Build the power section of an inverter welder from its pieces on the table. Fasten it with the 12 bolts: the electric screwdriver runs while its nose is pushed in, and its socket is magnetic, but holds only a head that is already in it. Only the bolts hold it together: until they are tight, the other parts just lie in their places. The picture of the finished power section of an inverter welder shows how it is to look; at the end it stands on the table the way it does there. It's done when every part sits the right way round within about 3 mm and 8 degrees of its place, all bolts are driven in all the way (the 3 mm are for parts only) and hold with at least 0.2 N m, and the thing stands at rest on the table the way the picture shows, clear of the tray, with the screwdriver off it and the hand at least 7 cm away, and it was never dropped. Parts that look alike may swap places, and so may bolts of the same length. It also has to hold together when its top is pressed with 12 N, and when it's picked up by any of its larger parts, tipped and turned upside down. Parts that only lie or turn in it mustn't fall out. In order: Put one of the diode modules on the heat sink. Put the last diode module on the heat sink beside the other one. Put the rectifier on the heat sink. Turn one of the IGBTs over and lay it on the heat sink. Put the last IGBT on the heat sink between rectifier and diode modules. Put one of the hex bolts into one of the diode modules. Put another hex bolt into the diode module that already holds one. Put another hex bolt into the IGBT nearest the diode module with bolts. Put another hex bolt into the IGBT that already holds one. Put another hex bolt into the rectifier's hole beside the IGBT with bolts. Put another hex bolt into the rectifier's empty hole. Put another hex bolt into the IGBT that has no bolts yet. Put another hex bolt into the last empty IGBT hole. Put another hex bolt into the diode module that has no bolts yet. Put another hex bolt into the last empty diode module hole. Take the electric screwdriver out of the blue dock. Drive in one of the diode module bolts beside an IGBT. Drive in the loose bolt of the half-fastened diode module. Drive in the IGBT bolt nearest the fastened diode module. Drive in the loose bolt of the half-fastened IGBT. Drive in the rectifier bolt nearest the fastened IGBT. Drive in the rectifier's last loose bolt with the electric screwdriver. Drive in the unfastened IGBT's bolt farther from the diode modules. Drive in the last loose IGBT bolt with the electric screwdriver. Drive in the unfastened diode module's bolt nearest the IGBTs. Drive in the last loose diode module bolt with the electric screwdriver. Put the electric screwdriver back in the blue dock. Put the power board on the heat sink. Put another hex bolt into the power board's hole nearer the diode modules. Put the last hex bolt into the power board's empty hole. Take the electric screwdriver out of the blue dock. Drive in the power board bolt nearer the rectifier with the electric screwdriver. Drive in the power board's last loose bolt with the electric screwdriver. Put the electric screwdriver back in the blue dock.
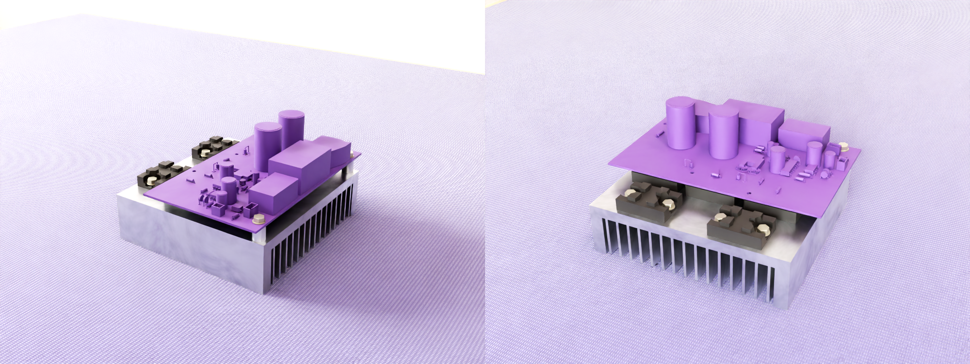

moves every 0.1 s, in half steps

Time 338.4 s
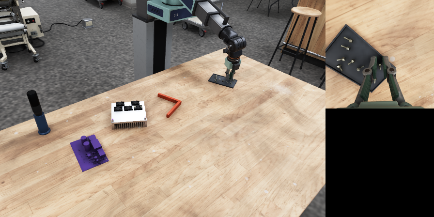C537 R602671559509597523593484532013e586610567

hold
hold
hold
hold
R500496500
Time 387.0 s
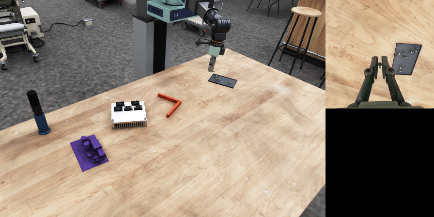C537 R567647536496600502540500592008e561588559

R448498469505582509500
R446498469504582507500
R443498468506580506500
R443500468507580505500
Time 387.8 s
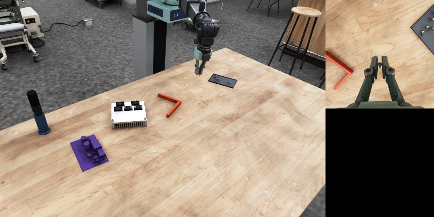C537 R549647526496599513597500526008e547588543

R439500461512580500500
R439502461513580499500
R439504461513580499500
R439504461515580498500
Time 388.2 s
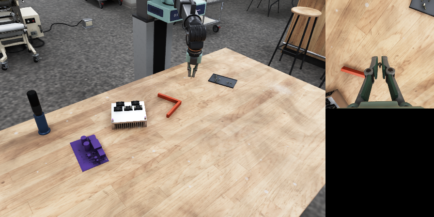C537 R540647520504598520598500482008e535589533

R432500458516580496500
R426496454516580491500
R422496452516578488500
R420496451517578486500
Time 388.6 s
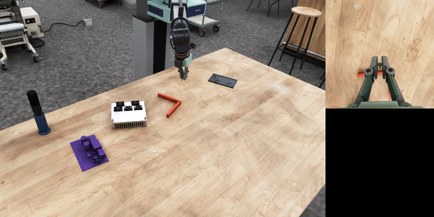C537 R529647513517596524581500442008e519590524

R418498448519578480500
R414498445519576478500
R406498439517574472500
R395498433516572468500
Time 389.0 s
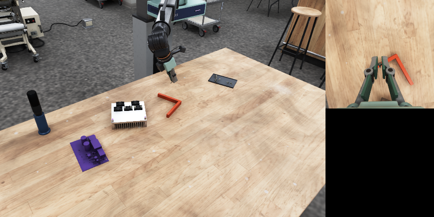C537 R516647504538590522550500414008e497593516

R383498428515568462500
R377498425514562455500
R373498422511554450500
R375494421507546448500
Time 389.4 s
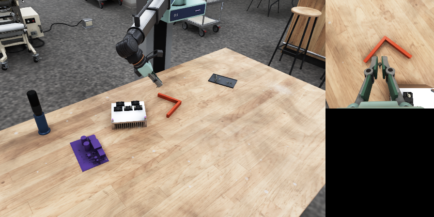C537 R498646493563577511517500401008e468599510

R376492423504540447500
R377492425502536446500
R377494425498534444500
R377496425496534445500
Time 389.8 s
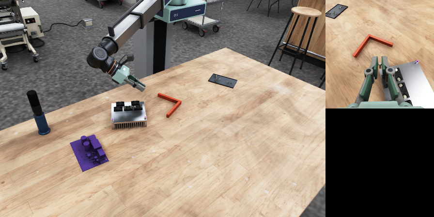C537 R479645480583556497496500400008e440610504

R383504428493532447500
R396516435493530451500
R419536447493524463500
R444554463495516475500
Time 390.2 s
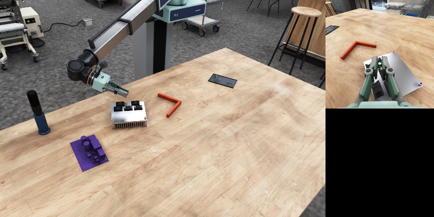C537 R464646470593533482481500402008e420624502

R468556477497508486500
R484548488
R493530495499502498500
R497514499
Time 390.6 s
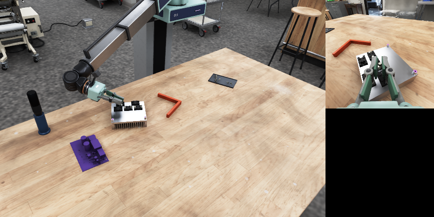C537 R458655466594525477476500403008e415634500

hold
hold
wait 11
R499502498501500502500
R499504498502498503500
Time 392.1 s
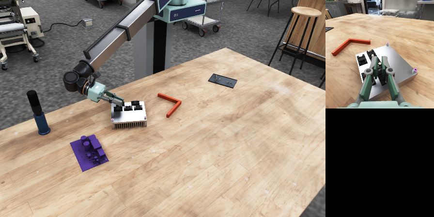C537 R458656466594525477476500403008e415635500

R498506497503498505500
R499508498
R499510498
R500512500
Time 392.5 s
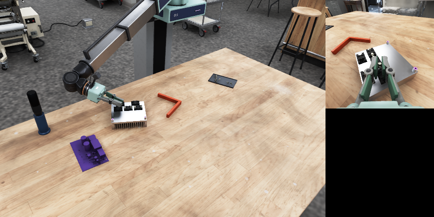C537 R458657466594528478477501403008e415635499

R500512500
R500512500
R500510500
R500510500
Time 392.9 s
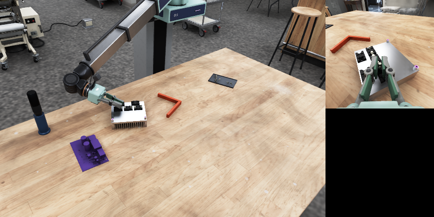C537 R458659466594528478477501403008e415636499

R500508500
R500508500
R500508500
R500508500
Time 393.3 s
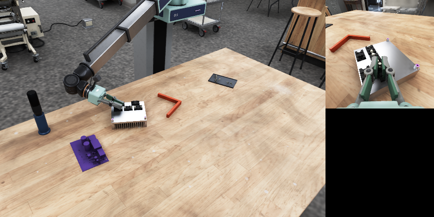C537 R458660466594528478477501403008e415638499

R500508500
R500508500
R500500500
hold
hold
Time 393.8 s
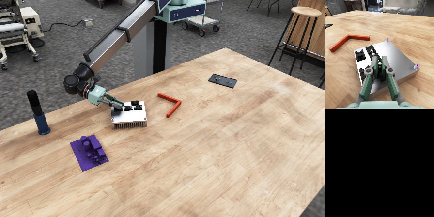C537 R458660466594527478477501403008e415638499

hold
hold
hold
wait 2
R500500500500500500514
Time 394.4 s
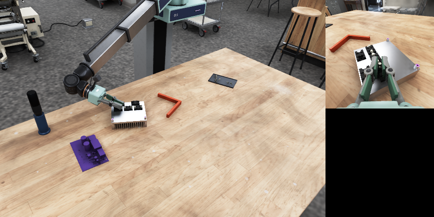C537 R458660466594528478477501403008e415638499

R500500500500500500505
hold
hold
hold
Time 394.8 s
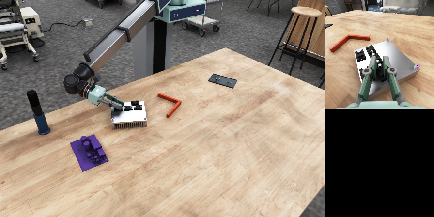C537 R458660466594528478477501403013e415638499

hold
hold
hold
hold
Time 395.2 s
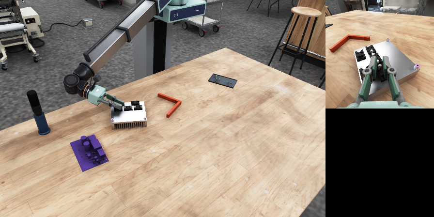C537 R458660466594528478477501403013e415638499

hold
hold
hold
hold
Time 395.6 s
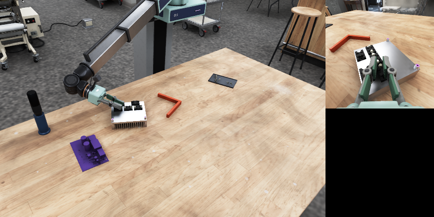C537 R458660466594528478477501403013e415638499

hold
hold
hold
hold
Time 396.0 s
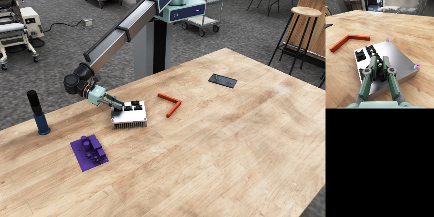C537 R458660466594528478477501403013e415638499

hold
hold
hold
hold
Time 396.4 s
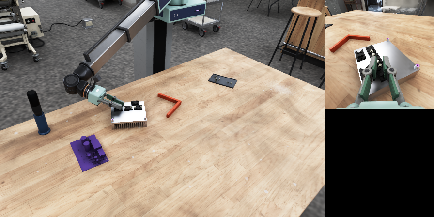C537 R458660466594528478477501403013e415638499

hold
hold
hold
hold
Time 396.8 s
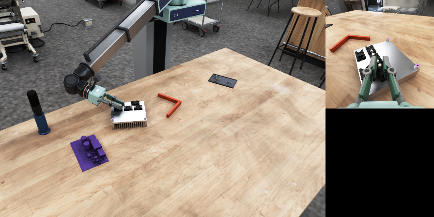C537 R458660466594528478477501403013e415638499

hold
hold
hold
hold
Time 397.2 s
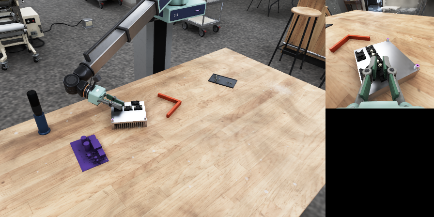C537 R458660466594528478477501403013e415638499

hold
hold
hold
hold
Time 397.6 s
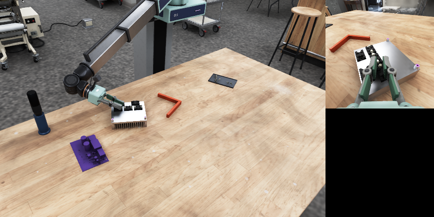C537 R458660466594528478477501403013e415638499

hold
hold
hold
hold
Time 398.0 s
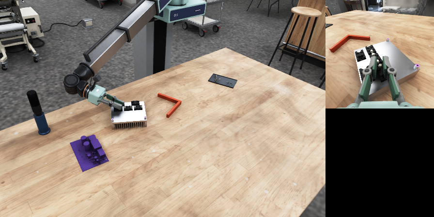C537 R458660466594528478477501403013e415638499

hold
hold
hold
hold
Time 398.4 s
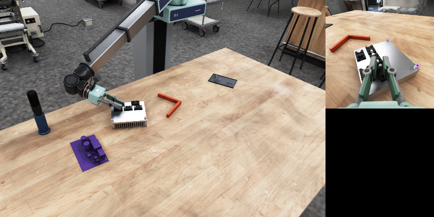C537 R458660466594528478477501403013e415638499

hold
hold
hold
hold
hold
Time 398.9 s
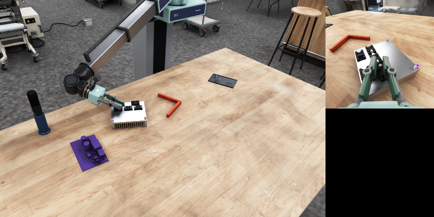C537 R458660466594528478477501403013e415638499

hold
hold
hold
hold
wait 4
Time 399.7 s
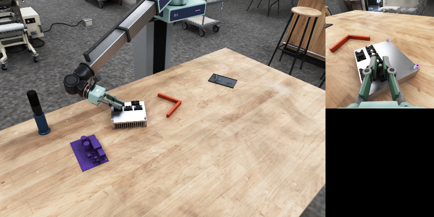C537 R458660466594528478477501403013e415638499

hold
hold
hold
hold
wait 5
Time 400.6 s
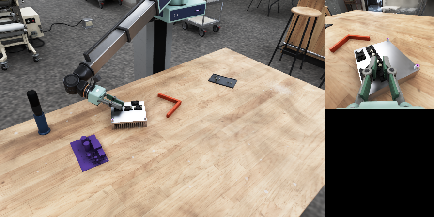C537 R458660466594528478477501403013e415638499

hold
hold
hold
hold
hold
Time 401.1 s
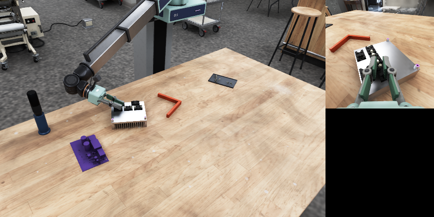C537 R458660466594528478477501403013e415638499

hold
hold
hold
hold
hold
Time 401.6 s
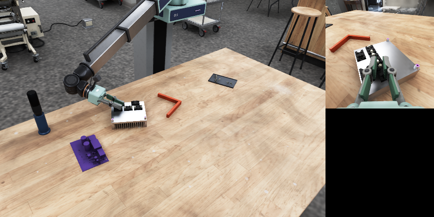C537 R458660466594528478477501403013e415638499

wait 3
R500498500
R500488500
R504474502
R518458511500496504500
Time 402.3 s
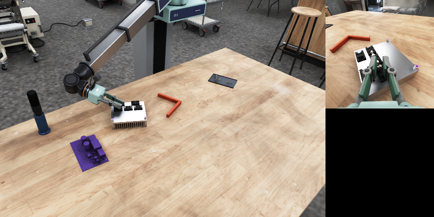C537 R458659466594528478477501403013e415636500

R537452525501490511500
R568460547504484519500
R593472567504478528500
R614488580504474532500
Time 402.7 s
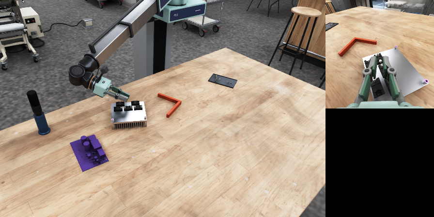C537 R466652472592536485484500401013e424626502

R622500585504472535500
R626506585504470535500
R625508583502470536500
R622506582499470535500
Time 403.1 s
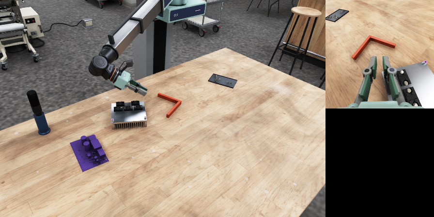C537 R486652486585553499499500400013e446617508

R617506581499470535500
R615504582496470534500
R613504583496472534500
R614504585495472535500
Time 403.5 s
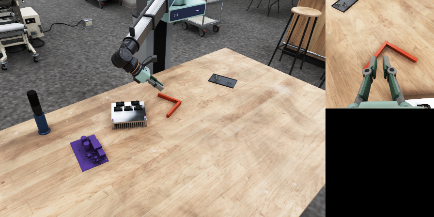C537 R504653499573568511515500401013e469610515

R614502585493472536500
R615502582492470534500
R616500584489470534500
R615498586489470534500
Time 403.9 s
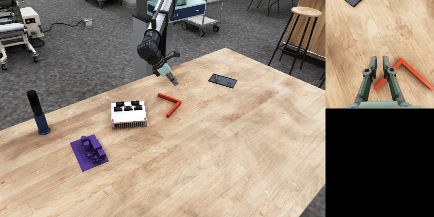C537 R522654512556581518531500405013e494603525

R616496588486470533500
R619494589486472533500
R621494588485472531500
R622496585483472530500
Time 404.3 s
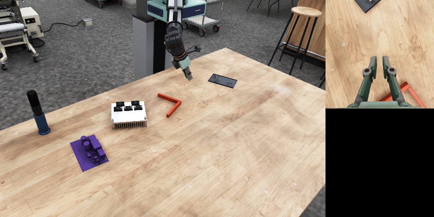C537 R538653524540590519543500410013e519597539

R619498584483470530500
R618500583482470529500
R619502580479470528500
R620502582479472528500
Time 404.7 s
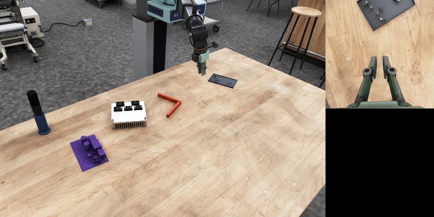C537 R559653539519597514559500419013e544594555

R620500582478472526500
R620500582477472524500
R617506576476472523500
R603526568479476519500
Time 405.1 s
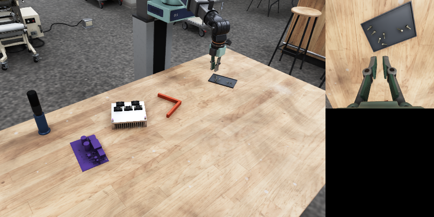C537 R578653552503600503571500429013e567593572

R582546555484480516500
R554566534490488510500
R531572519494492506500
R516566507
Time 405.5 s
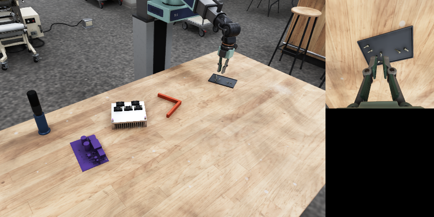C537 R588662558496600496577500436013e579600582

R506550503
hold
R500514500
hold
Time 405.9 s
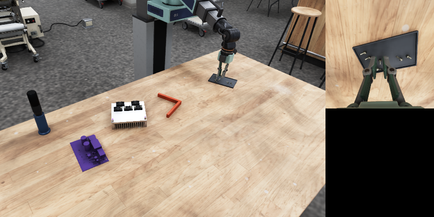C537 R589668559496600495577500437013e580605582

R500502500
hold
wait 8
R500502500499500503500
R502504499
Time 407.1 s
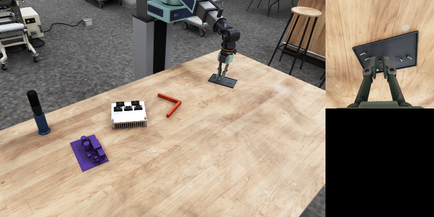C537 R589668559496600495577500437013e580605582

R502508499
R502510499
R500512500
R500514500
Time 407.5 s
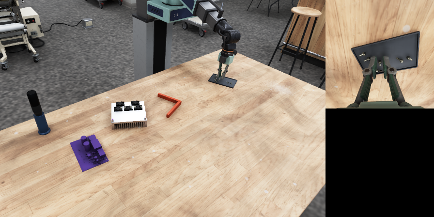C537 R589669559495600495577501437013e581606582

R500514500
R500514500
R500514500501500502500
R500516500
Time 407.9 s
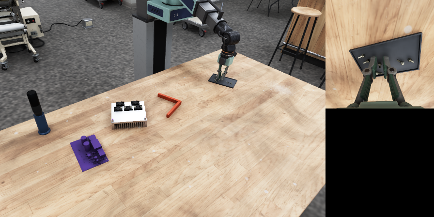C537 R590672559494600495577501437013e581608582

R500516500
R500500500500500500500
hold
hold
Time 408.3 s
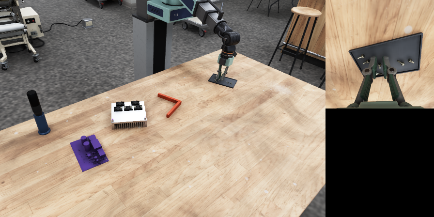C537 R590672559494600495577501437013e581608582

hold
hold
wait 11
R500500500500500500487
hold
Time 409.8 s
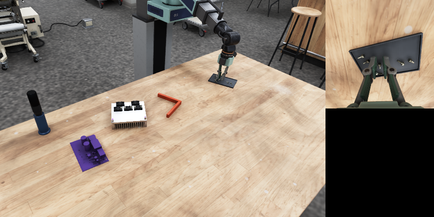C537 R590672559494600495577501437013e581608582

hold
hold
hold
R500494500
R501482502
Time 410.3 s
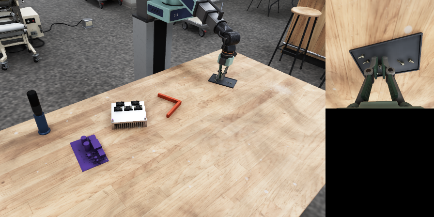C537 R590671559494600495577501437008e581608582

R501460502
R503438501
R500418500
R497406502502502499500
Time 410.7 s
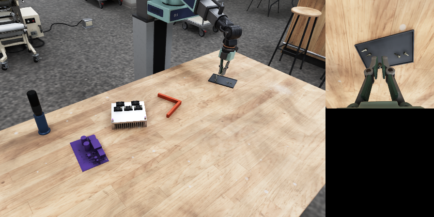C537 R590662559494600495577501437008e581601582

R483404494502506496500
R466412480508514493500
R440432463512526489500
R417456446518536483500
